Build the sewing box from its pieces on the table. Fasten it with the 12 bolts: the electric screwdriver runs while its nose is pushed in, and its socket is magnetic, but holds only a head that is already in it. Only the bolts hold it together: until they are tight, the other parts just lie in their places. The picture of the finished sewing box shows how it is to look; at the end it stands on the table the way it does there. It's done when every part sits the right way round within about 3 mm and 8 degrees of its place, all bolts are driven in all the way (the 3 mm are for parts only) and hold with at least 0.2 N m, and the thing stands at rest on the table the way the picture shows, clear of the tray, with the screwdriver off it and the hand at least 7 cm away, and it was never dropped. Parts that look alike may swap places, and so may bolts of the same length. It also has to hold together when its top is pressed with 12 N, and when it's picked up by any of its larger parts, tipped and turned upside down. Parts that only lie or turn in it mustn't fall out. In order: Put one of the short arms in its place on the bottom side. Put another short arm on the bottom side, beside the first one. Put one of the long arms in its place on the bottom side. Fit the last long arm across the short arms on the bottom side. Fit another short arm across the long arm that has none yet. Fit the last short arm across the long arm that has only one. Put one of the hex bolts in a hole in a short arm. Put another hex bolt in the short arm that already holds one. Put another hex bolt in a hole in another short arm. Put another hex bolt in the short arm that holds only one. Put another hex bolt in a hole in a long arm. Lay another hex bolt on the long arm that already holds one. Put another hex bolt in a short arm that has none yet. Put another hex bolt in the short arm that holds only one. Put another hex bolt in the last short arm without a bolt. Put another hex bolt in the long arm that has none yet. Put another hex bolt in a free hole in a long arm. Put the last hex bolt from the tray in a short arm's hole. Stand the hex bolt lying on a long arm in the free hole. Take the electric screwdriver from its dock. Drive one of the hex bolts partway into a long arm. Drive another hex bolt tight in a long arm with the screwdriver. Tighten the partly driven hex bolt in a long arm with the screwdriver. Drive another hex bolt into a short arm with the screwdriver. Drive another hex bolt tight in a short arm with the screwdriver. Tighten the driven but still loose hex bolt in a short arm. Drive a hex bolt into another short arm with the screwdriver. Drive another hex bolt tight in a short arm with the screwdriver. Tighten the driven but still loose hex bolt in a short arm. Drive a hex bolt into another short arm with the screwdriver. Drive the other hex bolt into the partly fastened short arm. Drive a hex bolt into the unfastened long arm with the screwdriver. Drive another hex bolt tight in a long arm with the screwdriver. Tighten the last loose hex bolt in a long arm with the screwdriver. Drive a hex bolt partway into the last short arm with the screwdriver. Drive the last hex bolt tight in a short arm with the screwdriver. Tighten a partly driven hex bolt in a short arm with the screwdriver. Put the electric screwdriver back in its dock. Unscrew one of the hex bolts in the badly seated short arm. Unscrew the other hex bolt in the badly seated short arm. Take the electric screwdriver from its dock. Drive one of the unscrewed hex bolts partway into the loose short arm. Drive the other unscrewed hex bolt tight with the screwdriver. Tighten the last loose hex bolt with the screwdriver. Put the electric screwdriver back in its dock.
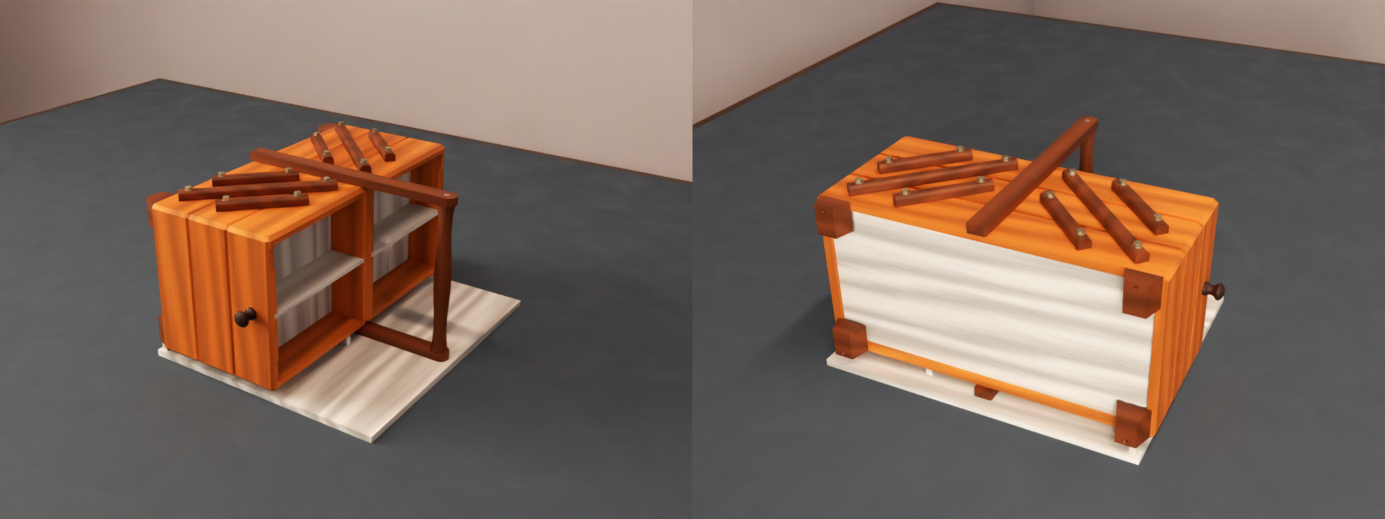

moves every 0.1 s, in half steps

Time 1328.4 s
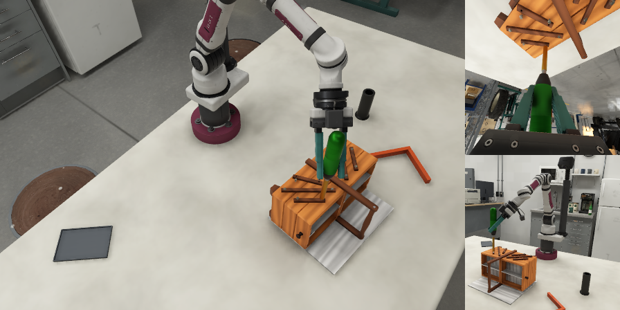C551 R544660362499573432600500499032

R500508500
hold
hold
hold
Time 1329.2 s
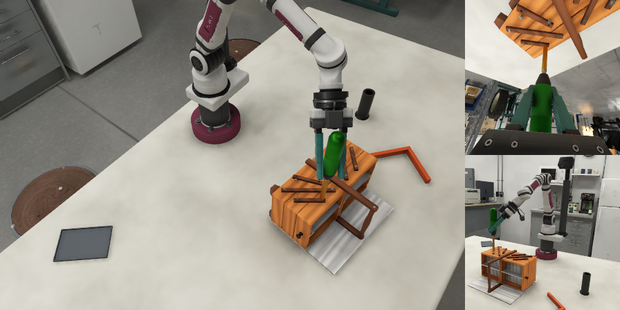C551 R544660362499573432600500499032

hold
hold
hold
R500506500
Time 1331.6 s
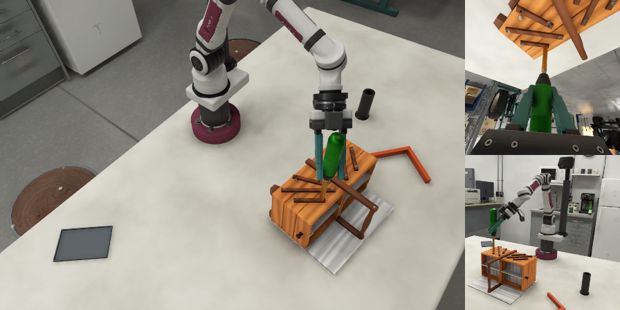C551 R544661362499573432600500499032

hold
R499506498
hold
hold
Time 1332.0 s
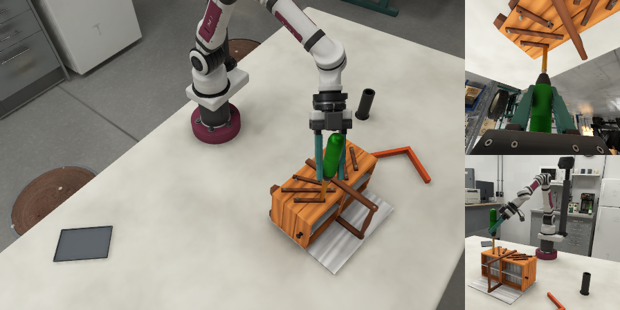C551 R544662362500573432600500499032

hold
hold
hold
hold
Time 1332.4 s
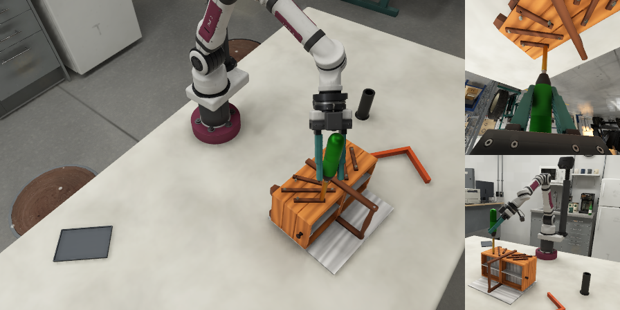C551 R544662362500573432600500499032

hold
hold
hold
hold
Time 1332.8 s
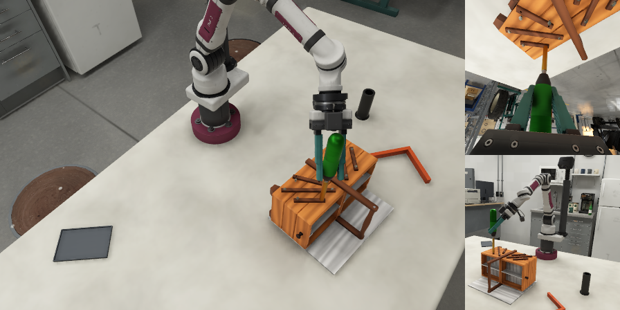C551 R544662362500573432600500499032

hold
hold
hold
hold
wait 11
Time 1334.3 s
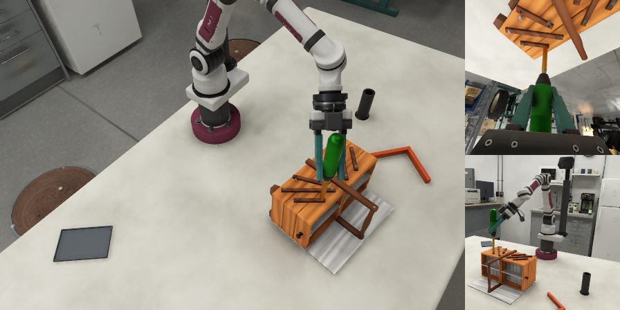C551 R544662362500573432600500499032

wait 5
R500506500
hold
hold
hold
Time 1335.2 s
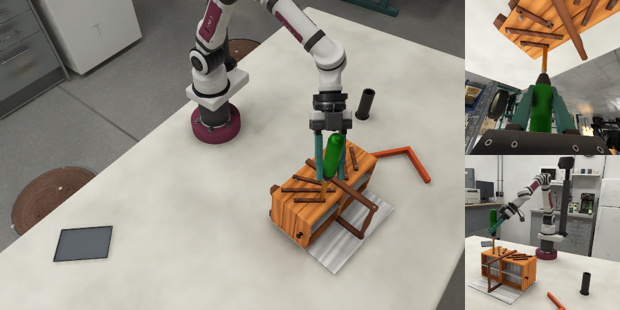C551 R544662362500573432600500499032

hold
hold
hold
hold
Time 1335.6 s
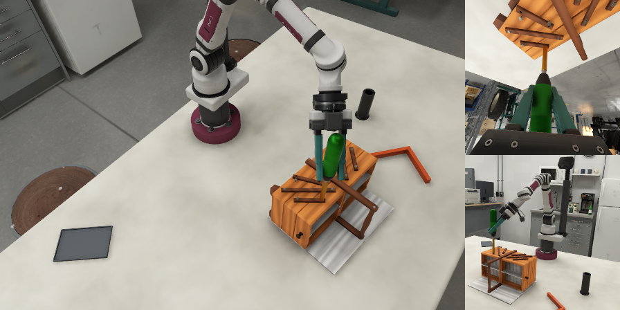C551 R544662362500573432600500499033

hold
hold
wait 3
R500502500
R500498500
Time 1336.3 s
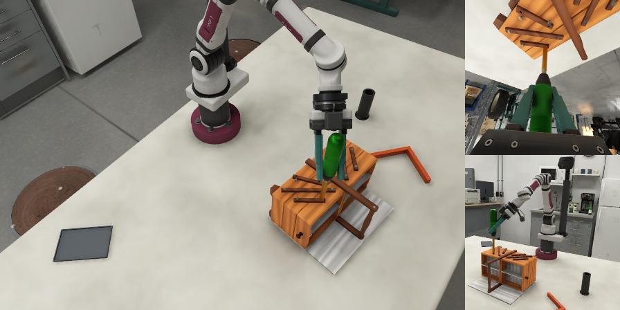C551 R544662362500573432600500499033

R500492500
R500488500
R500484500
R501486502
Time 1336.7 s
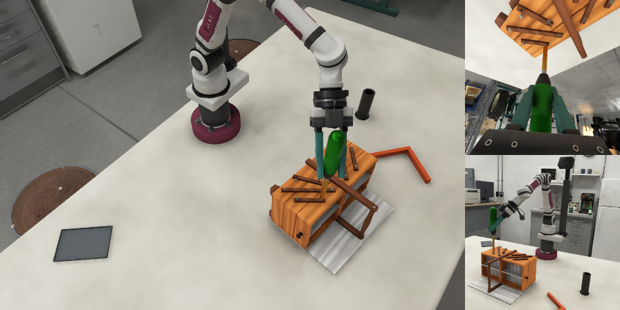C551 R544659362499573432600500499033

R498486501
R494486502500502500500
R478488504500510500500
R459490505500516500500
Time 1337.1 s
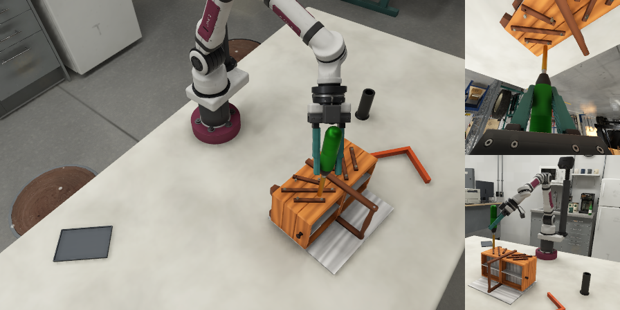C551 R541657363497573432600500495033

R445492505498520501500
R439498507498520501500
R452500505501516502500
R468500501501512502500
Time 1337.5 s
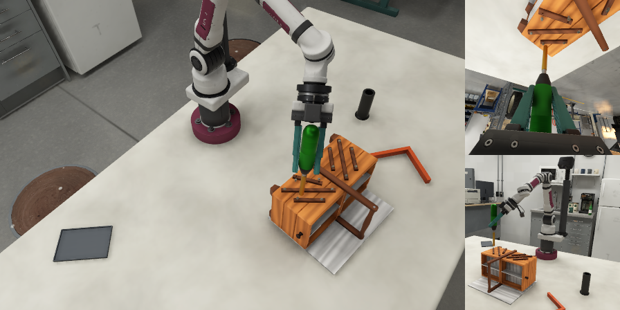C551 R530656363488573433598500482033

hold
hold
hold
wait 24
R499502498
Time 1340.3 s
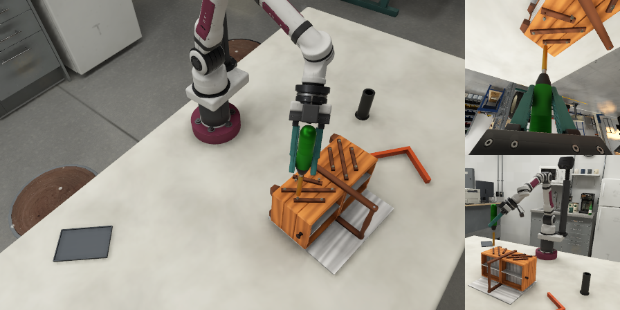C551 R529657363487573433598500481033

R498510497
R499512496
R500510497
R500508500
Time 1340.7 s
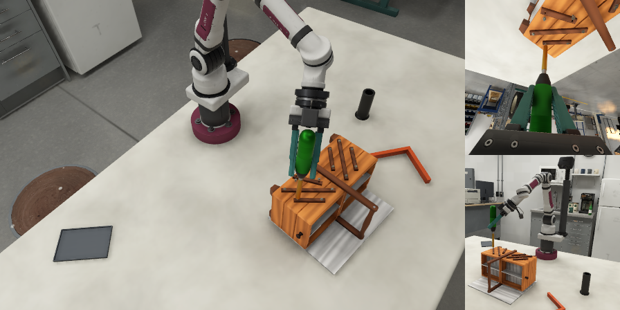C551 R529659362486573433598500481033

R498506501
R501506502502500499500
R500508500
R500508500
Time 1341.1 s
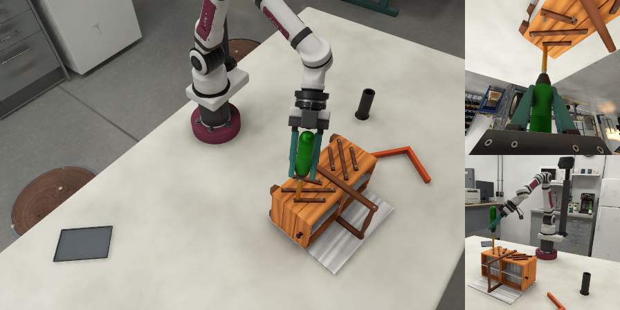C551 R529660363487573433598500481033

R500510500
hold
hold
hold
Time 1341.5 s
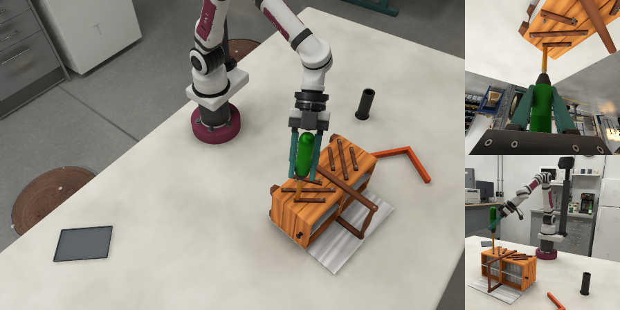C551 R529661363487573433598500481032

R499506498
hold
R499506498
hold
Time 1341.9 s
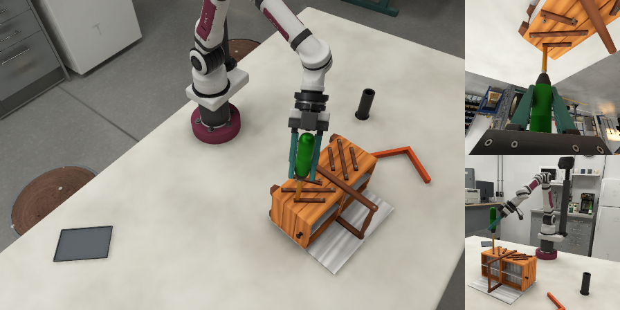C551 R529661363487574434598500481032

hold
R500506500
hold
R500506500
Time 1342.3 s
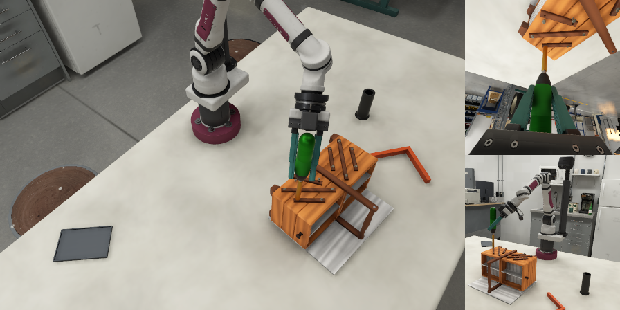C551 R529661363487573433598500481032

hold
R500506500
hold
hold
